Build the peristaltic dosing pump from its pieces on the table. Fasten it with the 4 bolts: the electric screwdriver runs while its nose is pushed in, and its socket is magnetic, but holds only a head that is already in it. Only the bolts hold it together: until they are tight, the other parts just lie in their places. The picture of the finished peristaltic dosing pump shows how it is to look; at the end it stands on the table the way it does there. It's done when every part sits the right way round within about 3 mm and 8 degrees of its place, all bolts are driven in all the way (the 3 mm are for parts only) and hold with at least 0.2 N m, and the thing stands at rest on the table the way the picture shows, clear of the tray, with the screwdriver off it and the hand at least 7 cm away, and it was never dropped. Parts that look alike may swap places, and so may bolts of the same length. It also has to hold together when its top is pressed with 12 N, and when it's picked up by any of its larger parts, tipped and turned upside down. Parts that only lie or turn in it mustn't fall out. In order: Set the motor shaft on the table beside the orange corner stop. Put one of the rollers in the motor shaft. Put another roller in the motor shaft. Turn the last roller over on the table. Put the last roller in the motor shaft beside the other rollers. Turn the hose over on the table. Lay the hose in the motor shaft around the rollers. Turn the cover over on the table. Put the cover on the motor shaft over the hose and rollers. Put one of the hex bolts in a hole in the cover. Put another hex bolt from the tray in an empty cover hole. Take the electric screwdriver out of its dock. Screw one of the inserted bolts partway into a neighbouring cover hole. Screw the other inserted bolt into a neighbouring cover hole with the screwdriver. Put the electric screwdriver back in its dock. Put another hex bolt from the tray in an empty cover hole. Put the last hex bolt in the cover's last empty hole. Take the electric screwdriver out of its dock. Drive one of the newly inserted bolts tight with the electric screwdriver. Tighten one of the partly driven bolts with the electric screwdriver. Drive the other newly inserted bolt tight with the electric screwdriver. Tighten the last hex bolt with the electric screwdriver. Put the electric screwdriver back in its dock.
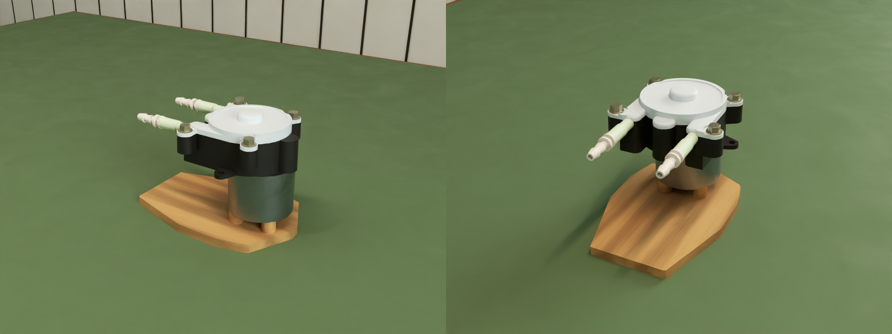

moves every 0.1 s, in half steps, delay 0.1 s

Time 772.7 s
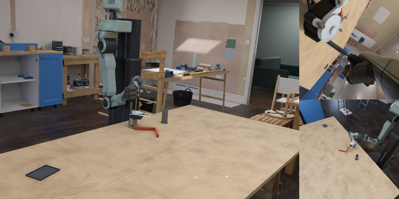C513 R464600714426510434567502425000t544575624i527547579m507546579r487543572e437638824

hold
Rm501509493
Ri502509491
hold
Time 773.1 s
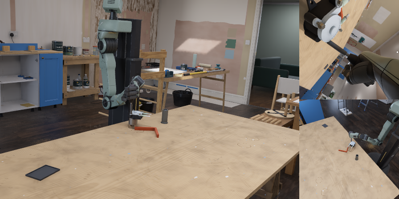C513 R464600714426510434567502425000t544575624i527547579m507546579r487543572e437638824

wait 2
Rr499508492
Ri501509491m500509494
hold
R504508500
R508498501
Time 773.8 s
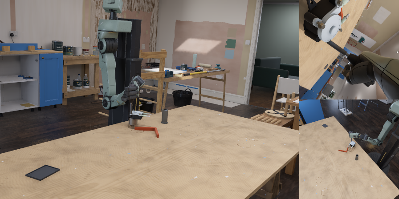C513 R464600714426510434567502425000t544574624i527546579m507546579r487543572e437638824

R509488503
R508482503
R506476502i500510491
R503472503m499509494
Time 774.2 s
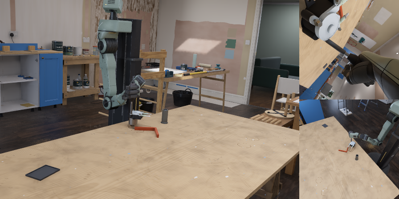C513 R465597715425507434567503425000t544574624i527546579m507546579r487543572e438638823

R501482503r500508493
hold
R498498499
hold
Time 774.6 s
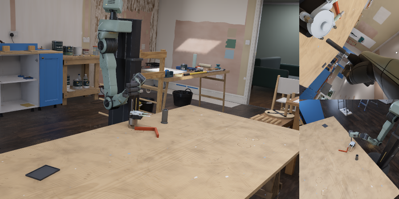C513 R466594715425508434566503425000t544575624i526547579m507546579r487543572e440638821

hold
Rm500509494
Ri501510492
hold
Rr499508493
hold
hold
hold
hold
hold
hold
hold
Ri501509491
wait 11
Rr499508492
hold
hold
hold
hold
hold
hold
hold
R502500501
R512500507504500501500
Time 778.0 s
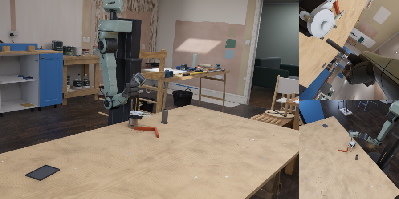C513 R465594715425507434566502425000t544575624i527547579m507546579r487543572e440638821

R527498514507500505500
R540498519511500506500
R547500522512500507500
R549500523514500509500
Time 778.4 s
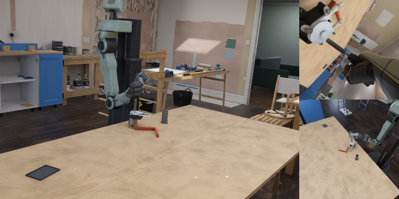C513 R472594718425508434566510426000t544575624i527547579m507546579r487543572e443637820

R549500523514500509500
R547500522512502509500i500509491
R545500523512502509500
R536502518511500506500r499508493
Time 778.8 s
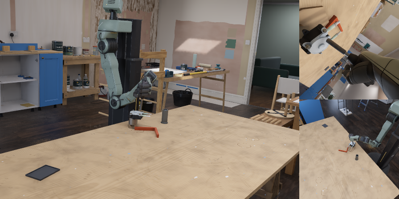C513 R483594723424507435564521427000t544575624i527547579m507546579r487543572e452635818

R524506511508500503500
R511506506
hold
hold
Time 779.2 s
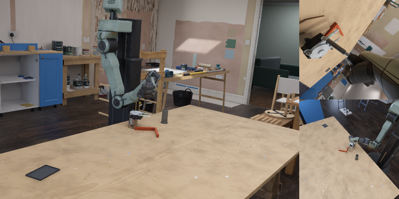C513 R488596725424507436564526428000t544575624i526547579m507546579r487543572e456633817

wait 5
Ri501509491
hold
hold
Rr500508493
hold
hold
hold
Rm500509494
hold
hold
hold
Rr499508493
hold
hold
hold
hold
R499500497500500500500
R498504493499498502500
R498508493499498502500
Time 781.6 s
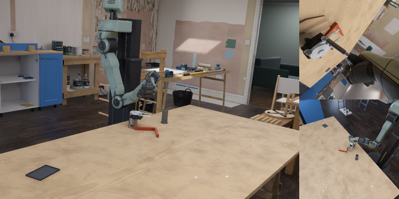C513 R487596725424507436564526428000t544575624i527547579m507546579r487543572e456633817

R499506497
R498502499
R498502499
hold
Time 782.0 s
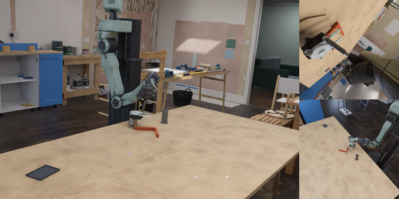C513 R487597724424506435564527428000t544575624i527547579m507546579r487543572e454634818

R497500501
R497500503
R496500505
hold
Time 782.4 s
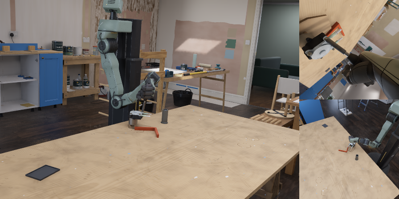C513 R487598724424506435564527428000t544575624i527547579m507546579r487543572e454634818

R497500503
hold
R495500502
R494500504498498499500
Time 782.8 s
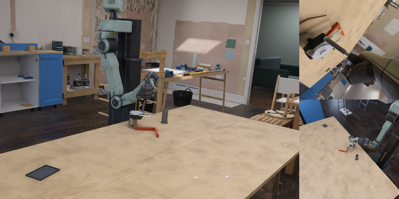C513 R486598725424506435564526428000t544575624i527547579m507546579r487543572e454634818

R490498509495498496500
R489498513491498495500
R488498515488500491500i501509491
R486498514488500491500
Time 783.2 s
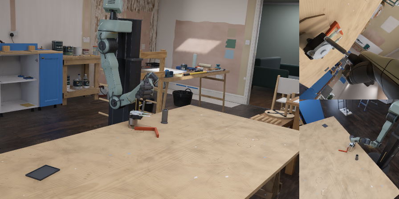C513 R485597727424507435565519426000t544575624i527547579m507546579r487543572e451635820

R486500514488498491500
R489500513488498491500
R487498512490498492500
R490498511491500495500
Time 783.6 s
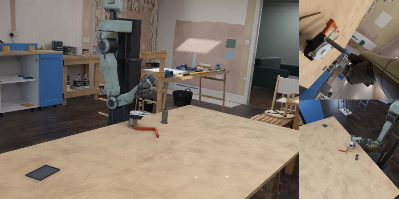C513 R482597730425507434566506425000t544575624i527547579m507546579r487543572e446637824

hold
hold
hold
hold
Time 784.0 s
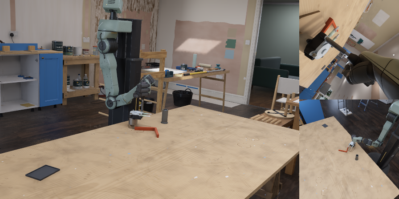C513 R481597731425505434566503425000t544575624i527547579m507546579r487543572e443638825

hold
hold
hold
hold
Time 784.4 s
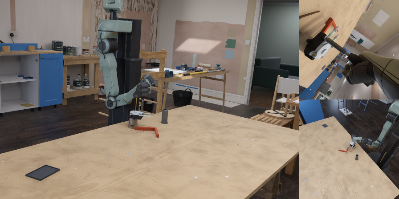C513 R481597731425506434566503425000t544575624i527547579m507546579r487543572e443638825

hold
hold
hold
hold
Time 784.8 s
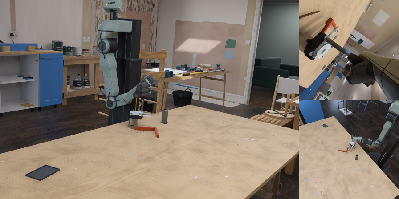C513 R481597731425506434566503425000t544575624i527547579m507546579r487543572e443638825

hold
hold
hold
hold
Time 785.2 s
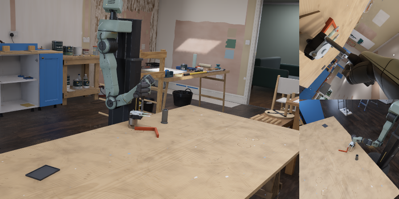C513 R481597731425505434566503425000t544575624i527547579m507546579r487543572e443638825

hold
hold
hold
hold
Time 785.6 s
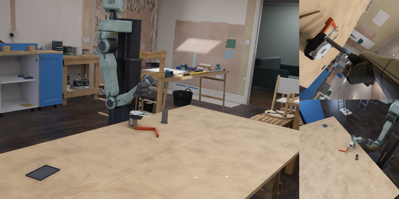C513 R481597731425506434566503425000t544575624i527547579m507546579r487543572e443638825

Rm499510495
hold
hold
hold
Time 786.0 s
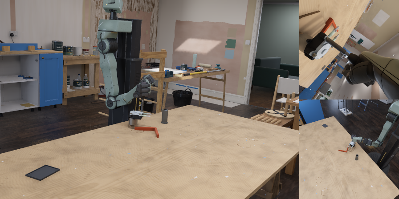C513 R481597731425506434566503425000t544575624i527547579m507546579r487543572e443638825

hold
R502500501r499508493
hold
R500506500i500509491
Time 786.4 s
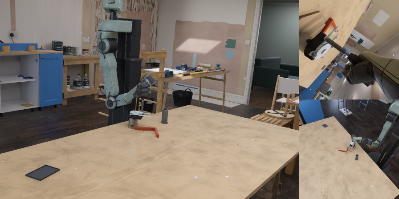C513 R481597731425506434566503425000t544575624i527547579m507546579r487543572e443638825

R498512499m500509494
R499516497
R499516497
hold
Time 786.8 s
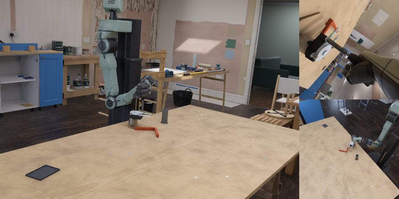C513 R481598731425507434566502425000t544575624i526547579m507546579r487543572e443638826

Ri501509491
R501496503
R503488503
R503492503
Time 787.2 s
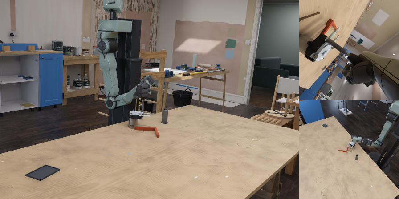C513 R481598731425507434566503425000t544575624i526547579m507546579r487543572e443638826

R501492503
hold
hold
hold
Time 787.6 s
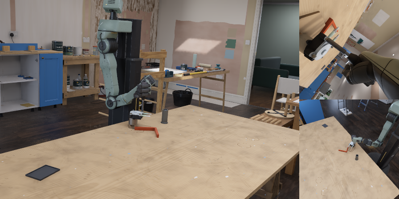C513 R482597731425505434566503425000t544575624i526547579m507546579r487543572e443638825

hold
hold
hold
hold
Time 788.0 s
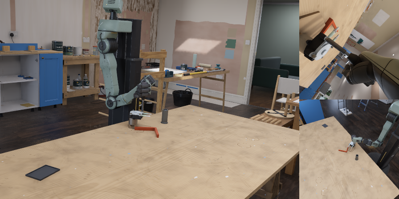C513 R481597731425505434566503425000t544575624i526547579m507546579r487543572e443638825

Rm500510495
hold
Ri501509490
hold
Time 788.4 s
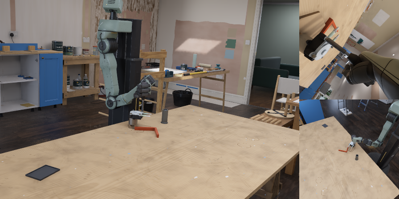C513 R481597731425505434566503425000t544575624i526547579m507546579r487543572e443638825

hold
hold
Rm500509494
hold
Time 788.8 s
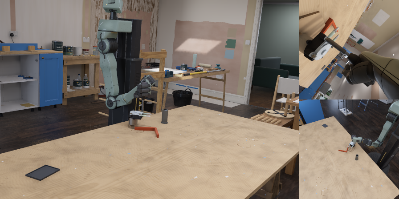C513 R481597731425505434566503425000t544575624i527547579m507546579r487543572e443638825

hold
hold
hold
hold
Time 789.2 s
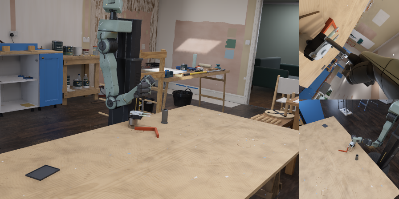C513 R481597731425505434566503425000t544575624i527547579m507546579r487543572e443638825

hold
hold
hold
hold
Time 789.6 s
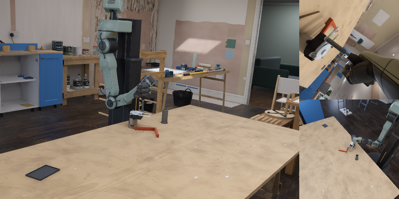C513 R481597731425505434566503425000t544575624i527547579m507546579r487543572e443638825

R500502500
R498506499
R496510499
R496512499
